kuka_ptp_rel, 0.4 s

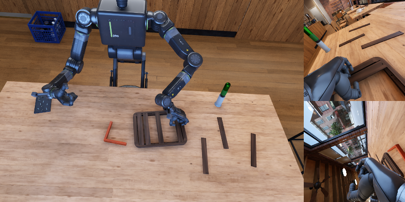R joints 23 18 7 84 122 -66 65, 528 -210 1058, -2 64 77, 78 50 -39, 25, tips 17 19 106, 17 74 108, 6 44 74, -10 40 66, -21 39 60. L joints 66 43 -82 82 39 -98 143, 533 371 787, 22 2 -98, 14 -99 1, 21, tips 16 -22 107, 17 -72 108, 6 -44 74, -10 -40 66, -22 -40 59. Torso joints 284. Base. Camera 1191 166 1881, -61 3 -79, -2 100 6

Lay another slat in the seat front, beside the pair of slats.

R: PTP_REL {A1 0.01, A2 0.04, A3 0.00, A4 0.16, A5 -0.02, A6 0.08, A7 0.13}
R: GRIP(24.2)
L: PTP_REL {A1 2.25, A2 6.14, A3 -0.25, A4 7.67, A5 2.18, A6 -2.47, A7 -0.66}
